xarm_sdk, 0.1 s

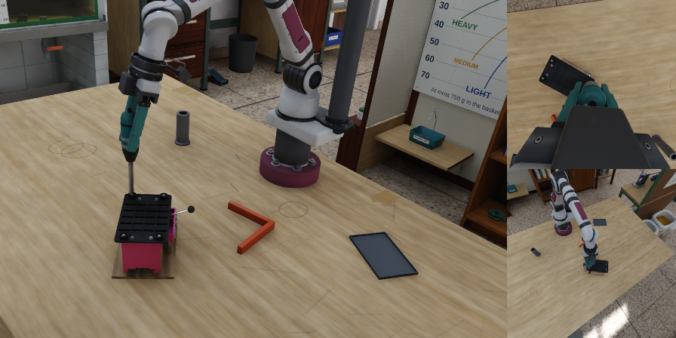R 502 -15 233, 26 -7 -96, -22 -97 1, 36. Camera 973 785 699, -63 -60 -49, -72 68 9
arm.set_servo_cartesian([502.4, -15.2, 232.8, 179.6, -15.6, -12.8])
arm.set_gripper_position(386)

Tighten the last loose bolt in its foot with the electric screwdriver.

arm.set_servo_cartesian([501.7, -14.6, 234.9, 179.7, -15.3, -12.9])
arm.set_gripper_position(5)
